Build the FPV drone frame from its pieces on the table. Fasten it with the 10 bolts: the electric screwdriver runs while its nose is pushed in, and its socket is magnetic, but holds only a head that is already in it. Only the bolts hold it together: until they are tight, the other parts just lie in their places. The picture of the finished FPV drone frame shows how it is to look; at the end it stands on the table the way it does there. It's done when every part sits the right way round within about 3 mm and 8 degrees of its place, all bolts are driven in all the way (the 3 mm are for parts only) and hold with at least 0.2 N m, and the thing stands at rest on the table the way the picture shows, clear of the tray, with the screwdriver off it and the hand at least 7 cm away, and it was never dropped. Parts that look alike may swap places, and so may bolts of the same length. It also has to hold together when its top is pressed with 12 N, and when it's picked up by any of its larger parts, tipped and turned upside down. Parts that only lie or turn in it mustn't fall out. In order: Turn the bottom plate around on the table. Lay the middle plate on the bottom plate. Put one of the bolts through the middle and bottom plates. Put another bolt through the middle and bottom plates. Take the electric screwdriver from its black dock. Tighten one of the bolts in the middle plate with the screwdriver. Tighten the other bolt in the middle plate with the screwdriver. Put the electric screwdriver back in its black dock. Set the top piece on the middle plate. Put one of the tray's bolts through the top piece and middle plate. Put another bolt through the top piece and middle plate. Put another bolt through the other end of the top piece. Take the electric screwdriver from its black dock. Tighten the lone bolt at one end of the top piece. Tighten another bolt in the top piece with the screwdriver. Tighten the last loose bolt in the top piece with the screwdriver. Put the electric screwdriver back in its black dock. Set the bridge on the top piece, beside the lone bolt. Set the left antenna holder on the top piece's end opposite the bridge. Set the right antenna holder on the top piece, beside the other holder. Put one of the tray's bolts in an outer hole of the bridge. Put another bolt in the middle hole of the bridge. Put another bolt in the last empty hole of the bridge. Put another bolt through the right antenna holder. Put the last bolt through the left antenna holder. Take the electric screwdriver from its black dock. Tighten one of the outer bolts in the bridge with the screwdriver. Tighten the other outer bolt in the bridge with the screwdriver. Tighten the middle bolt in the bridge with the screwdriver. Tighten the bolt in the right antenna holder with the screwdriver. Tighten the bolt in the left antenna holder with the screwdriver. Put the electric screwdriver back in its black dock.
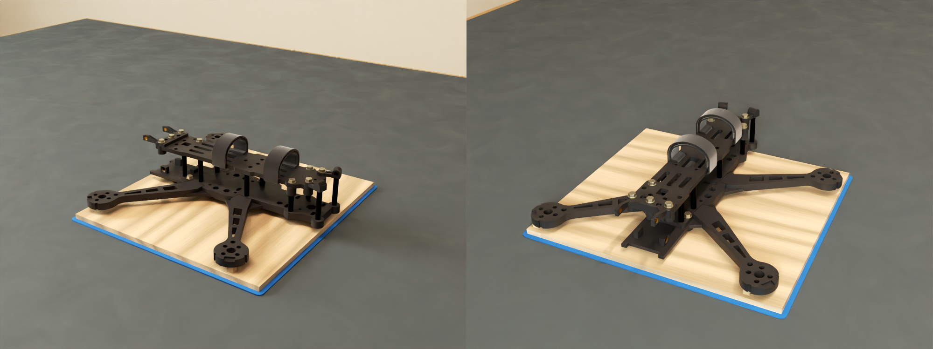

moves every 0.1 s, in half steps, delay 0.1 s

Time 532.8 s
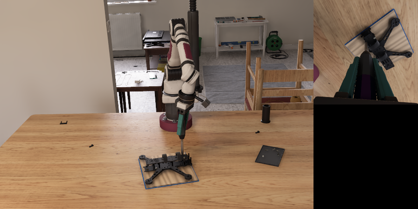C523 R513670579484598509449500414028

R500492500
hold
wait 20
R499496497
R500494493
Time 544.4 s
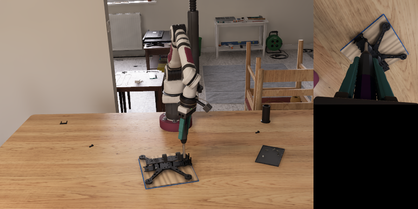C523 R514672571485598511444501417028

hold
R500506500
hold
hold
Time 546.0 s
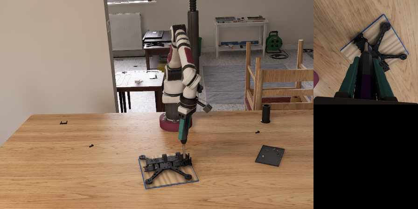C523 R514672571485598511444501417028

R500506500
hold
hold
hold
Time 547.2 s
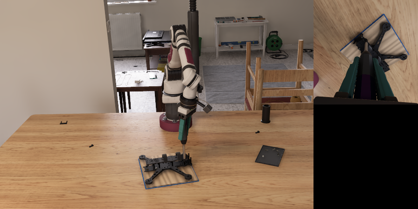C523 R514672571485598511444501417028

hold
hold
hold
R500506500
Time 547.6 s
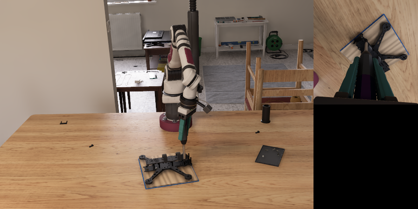C523 R514673571485598511444501417028

hold
hold
hold
hold
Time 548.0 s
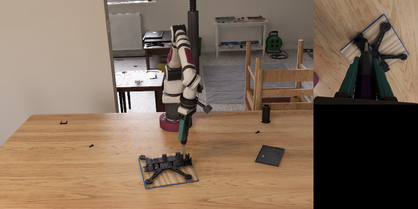C523 R514673571485598511444501417028

R500506500
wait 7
R500504500
R500500500
R500498500500498500500
R501498498500496500500
R501498498500492500500
R500496500500490500500
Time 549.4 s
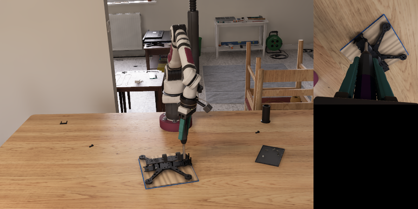C523 R514672571485598511445501417028

R500492500498492499500
R500490500
R501488498
R500488500
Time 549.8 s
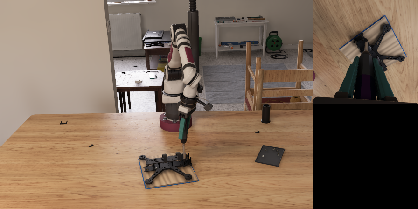C523 R514671571485598509449500414028

R500490500
R500494500
hold
hold
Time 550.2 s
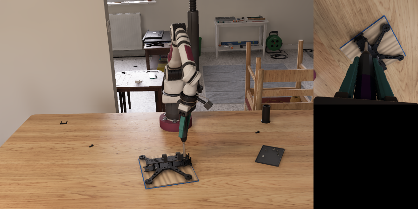C523 R514670571485598509449500414028

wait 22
R500494500
R500484500
R503470499502498501500
R510454500502496501500
R526448501500494500500
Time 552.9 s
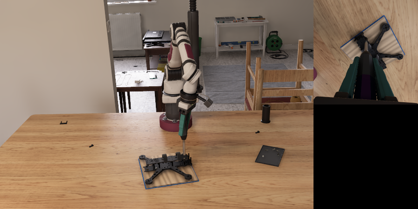C523 R515665571484598510450501413028

R552460501500488500500
R574474504500480500500
R593488509500476500500
R602494513501474498500
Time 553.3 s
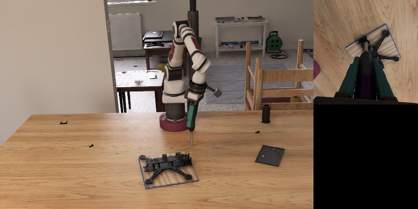C523 R527658572483598507460500408028

R605498520501472498500
R604498525501472498500
R602498531501472498500
R601498537501474498500
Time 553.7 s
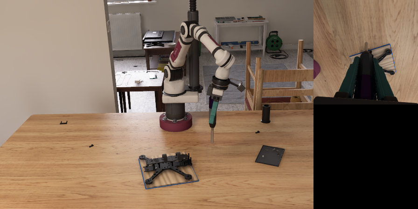C523 R549657576481598504479500402028

R599498543501474498500
R596498548501472498500
R595498552499472497500
R590498556501474498500
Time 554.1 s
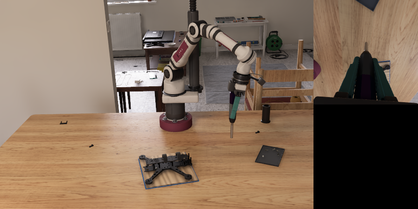C523 R570657585480598500499500400028

R587500561501474498500
R583500566501474498500
R581500569501474498500
R578500574501474498500
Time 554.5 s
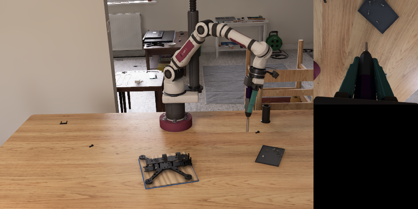C523 R586657596481598497516500401028

R573500578501474498500
R569498583501474498500
R565498585501474498500
R562500587501474498500
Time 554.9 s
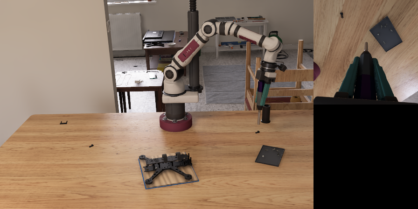C523 R603657615482598493537500407028

R558500592503474499500
R553498596503474499500
R548500597501474498500
R542500598501474498500
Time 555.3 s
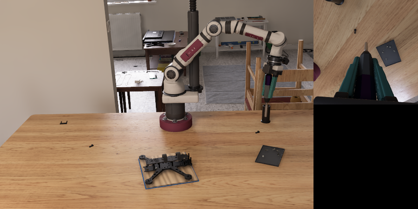C523 R614657632483598490552500415028

R537500600503474499500
R533500602503474499500
R527500603501474498500
R520502598501476498500
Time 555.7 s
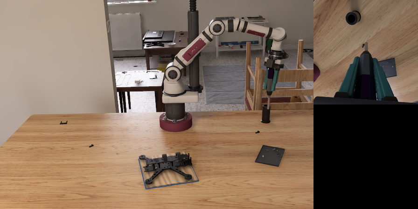C523 R623657656486598487569500428028

R513508584503480499500
R509518562503486499500
R505532535501492498500
R503544514
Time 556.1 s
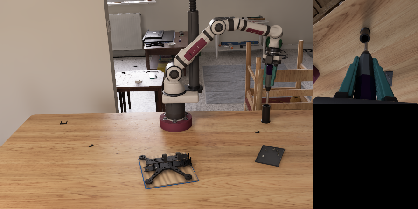C523 R626659670488598485578500437028

R499554504
R500558500502500501500
R500558500
R500552500
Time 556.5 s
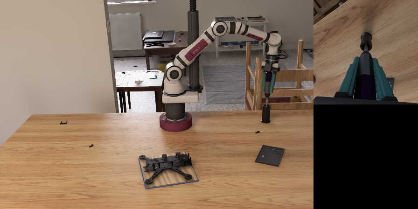C523 R626671672488598486578501438028

R500536500
R497522501
hold
R500500500
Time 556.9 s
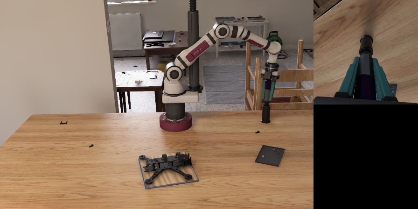C523 R626679672488598486578501438028

hold
hold
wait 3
R500502500
R500510500
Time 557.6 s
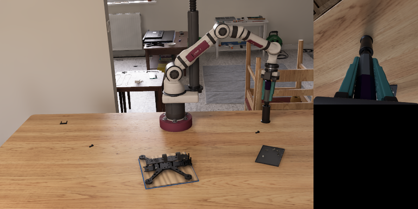C523 R626679672488598486578501438028

R500514500
R500512500
R500510500
R500508500500500500518
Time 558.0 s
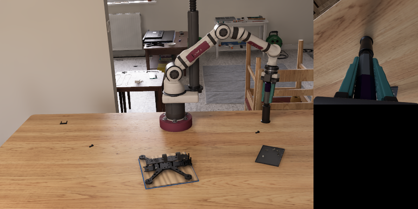C523 R626682672488598486579501438028

R500504500
R500502500
hold
hold
